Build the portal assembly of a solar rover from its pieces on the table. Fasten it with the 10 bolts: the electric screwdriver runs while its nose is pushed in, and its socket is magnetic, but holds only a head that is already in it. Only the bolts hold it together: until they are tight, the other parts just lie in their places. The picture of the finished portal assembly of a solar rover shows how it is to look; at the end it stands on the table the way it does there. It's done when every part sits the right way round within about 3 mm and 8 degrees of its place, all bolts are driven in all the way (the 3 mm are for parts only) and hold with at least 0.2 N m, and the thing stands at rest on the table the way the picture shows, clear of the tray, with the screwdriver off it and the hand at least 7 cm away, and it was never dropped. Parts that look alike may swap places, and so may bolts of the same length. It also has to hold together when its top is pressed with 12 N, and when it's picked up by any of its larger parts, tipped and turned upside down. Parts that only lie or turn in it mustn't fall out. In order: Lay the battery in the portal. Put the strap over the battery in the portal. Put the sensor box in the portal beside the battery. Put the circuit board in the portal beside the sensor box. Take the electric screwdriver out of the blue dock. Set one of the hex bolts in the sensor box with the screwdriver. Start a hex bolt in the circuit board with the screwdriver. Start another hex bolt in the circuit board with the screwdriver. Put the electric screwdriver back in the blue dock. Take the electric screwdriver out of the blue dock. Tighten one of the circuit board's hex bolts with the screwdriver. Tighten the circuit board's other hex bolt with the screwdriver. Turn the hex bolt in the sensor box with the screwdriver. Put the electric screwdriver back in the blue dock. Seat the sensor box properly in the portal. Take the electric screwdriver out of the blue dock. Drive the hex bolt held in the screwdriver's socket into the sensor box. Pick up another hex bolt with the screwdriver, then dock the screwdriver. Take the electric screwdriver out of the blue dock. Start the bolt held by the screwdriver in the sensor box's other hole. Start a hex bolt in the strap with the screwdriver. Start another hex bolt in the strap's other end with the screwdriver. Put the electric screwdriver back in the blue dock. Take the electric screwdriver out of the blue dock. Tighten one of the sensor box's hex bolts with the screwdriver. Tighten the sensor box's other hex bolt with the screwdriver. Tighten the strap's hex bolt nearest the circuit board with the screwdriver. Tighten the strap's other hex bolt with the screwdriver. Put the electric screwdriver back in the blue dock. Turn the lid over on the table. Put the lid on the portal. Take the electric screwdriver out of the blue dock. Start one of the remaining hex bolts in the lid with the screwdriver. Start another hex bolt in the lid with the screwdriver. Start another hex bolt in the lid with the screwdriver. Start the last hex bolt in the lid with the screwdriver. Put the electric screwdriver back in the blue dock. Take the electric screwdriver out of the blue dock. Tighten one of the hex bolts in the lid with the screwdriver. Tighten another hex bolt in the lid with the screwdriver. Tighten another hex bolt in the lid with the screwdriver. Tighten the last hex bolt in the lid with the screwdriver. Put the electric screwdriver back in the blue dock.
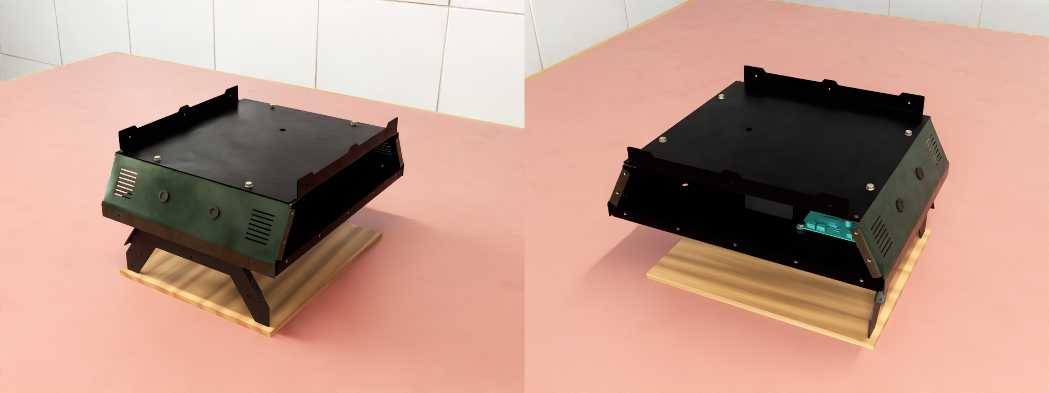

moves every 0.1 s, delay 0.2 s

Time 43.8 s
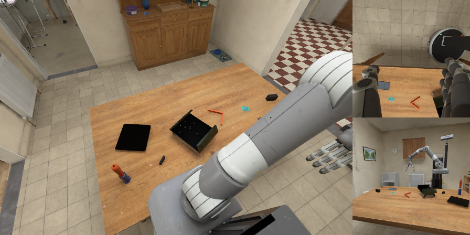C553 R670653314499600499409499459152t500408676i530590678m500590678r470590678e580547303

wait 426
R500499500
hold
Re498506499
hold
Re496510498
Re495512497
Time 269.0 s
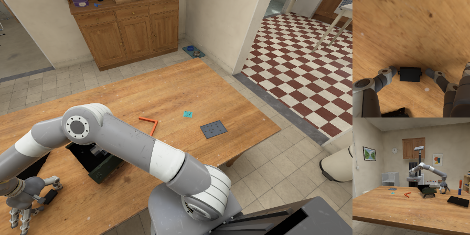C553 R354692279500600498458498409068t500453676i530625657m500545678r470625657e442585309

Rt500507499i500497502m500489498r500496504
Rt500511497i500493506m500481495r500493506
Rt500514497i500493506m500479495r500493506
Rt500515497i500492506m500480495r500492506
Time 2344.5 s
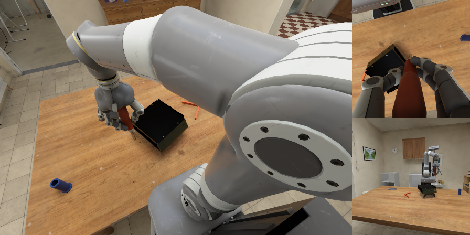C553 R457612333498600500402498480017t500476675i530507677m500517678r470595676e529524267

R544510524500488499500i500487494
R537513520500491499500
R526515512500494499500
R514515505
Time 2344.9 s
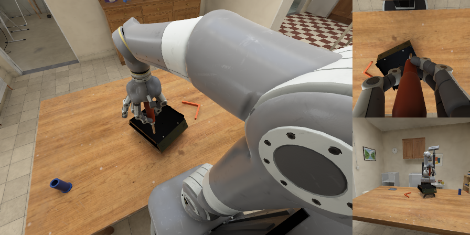C553 R477615343498600499407498463017t500476675i530507677m500517678r470595676e532525263

R505514500500499499500
R501508498
hold
hold
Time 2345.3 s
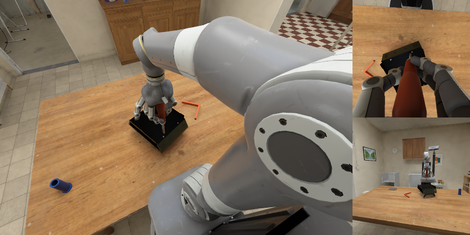C553 R485622346499600499410498457017t500476675i530507677m500517678r470595676e532525264

hold
hold
hold
hold
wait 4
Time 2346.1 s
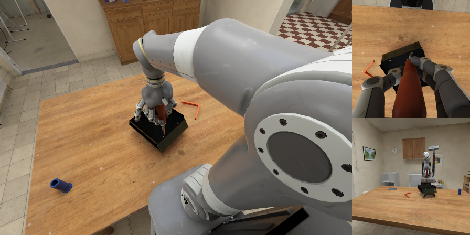C553 R485623346499600499410499457017t500476675i530507677m500517678r470595676e532525264

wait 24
R500500500
R498505498
R497510496501500500500
R497510496
R499507498
R501504500t500525489
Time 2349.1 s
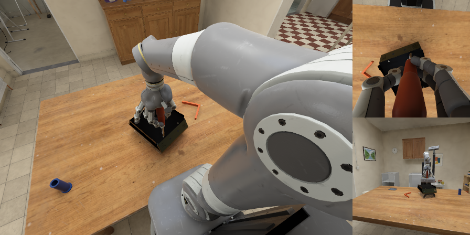C553 R484626345499600500410499457017t500476675i530507677m500517678r470595676e532525264

R501502500
R500503500m500475488
R500504500
R500504499
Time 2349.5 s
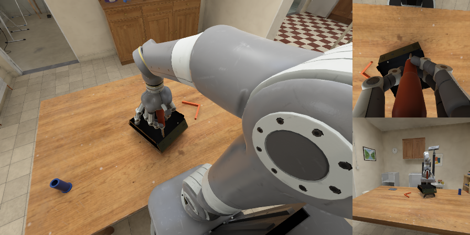C553 R483628345499600500410499457017t500476675i530507677m500517678r470595676e532525265

R500504499
R499504499
R499504499
hold
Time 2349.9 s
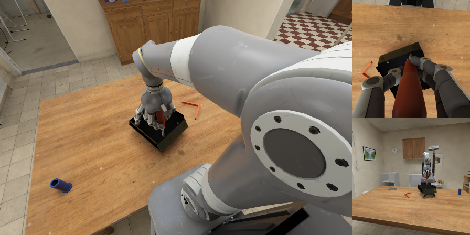C553 R483629345499600500409499457017t500476675i530507677m500517678r470595676e531525265

R500503499
hold
R500503500
R500504500
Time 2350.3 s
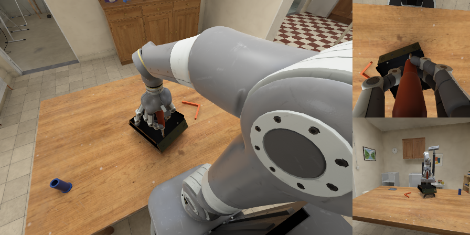C553 R483629345500600500410500457017t500476675i530507677m500517678r470595676e531525265

hold
R500504500
hold
hold
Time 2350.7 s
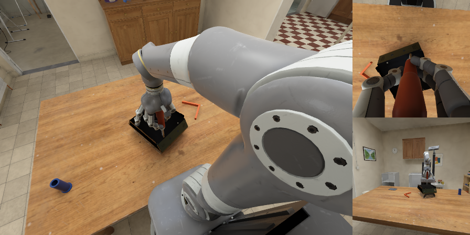C553 R483630345500600500410500457017t500476675i530507677m500517677r470595676e531525265

hold
R500503500
hold
Ri500488495
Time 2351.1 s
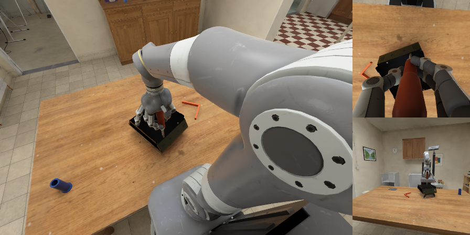C553 R483630345500600500410500457017t500476675i530507677m500517677r470595676e531525265

R500503500
hold
hold
hold
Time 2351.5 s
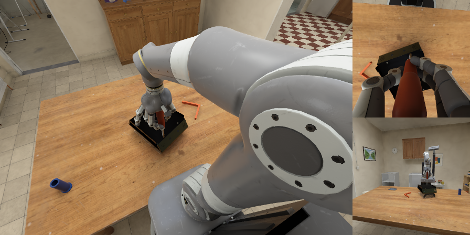C553 R483630345499600500410499457017t500476675i530507677m500517678r470595676e531525266

hold
hold
hold
hold
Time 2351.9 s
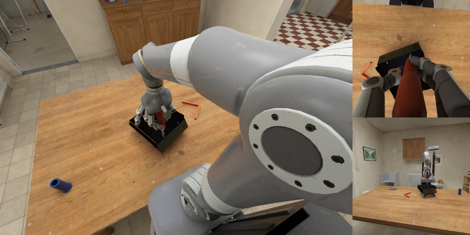C553 R483630345499600500410499457017t500476675i530506677m500517678r470595676e531525266

hold
hold
hold
hold
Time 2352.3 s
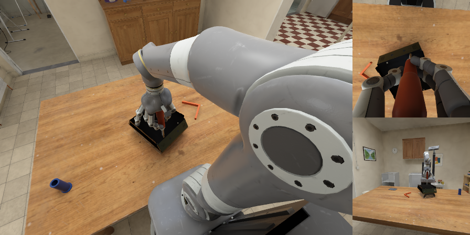C553 R483630345499600500410499457017t500476675i530506677m500517678r470595676e531525266

hold
hold
hold
hold
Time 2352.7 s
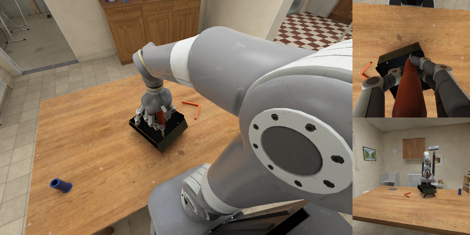C553 R483630345499600500410499457017t500476675i530506677m500517678r470595676e531525266

hold
hold
hold
hold
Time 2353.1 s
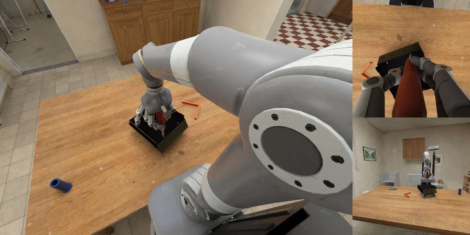C553 R483630345499600500410499457017t500476675i530506677m500517678r470595676e531525266

hold
hold
hold
hold
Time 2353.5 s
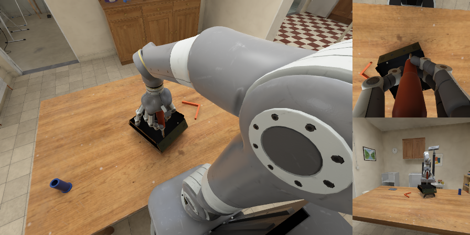C553 R483630345499600500410499457017t500476675i530506677m500517678r470595676e531525266

hold
hold
hold
hold
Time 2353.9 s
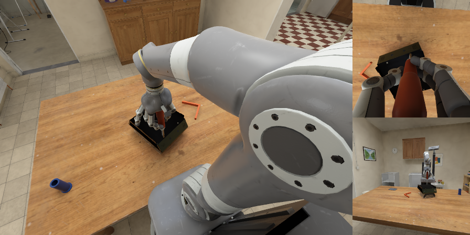C553 R483630345499600500410499457017t500476675i530506677m500517678r470595676e531525266

hold
hold
hold
hold
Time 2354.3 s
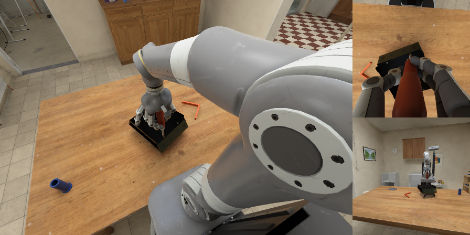C553 R483630345499600500410499457017t500476675i530506677m500517678r470595676e531525266

hold
hold
hold
hold
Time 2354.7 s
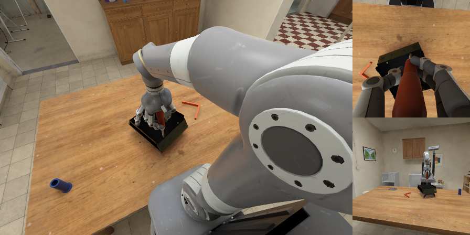C553 R483630345499600500410499457017t500476675i530506677m500517678r470595676e531525266

hold
hold
R500502500
R500500500
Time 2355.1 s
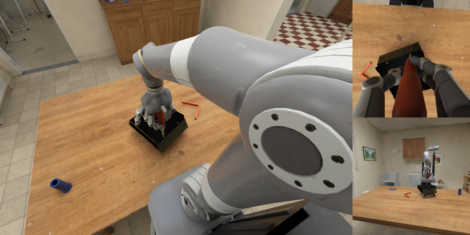C553 R483630345499600500410499457017t500476675i530506677m500517678r470595676e531525266

R500497500
R500493500
R501490501
R503486504
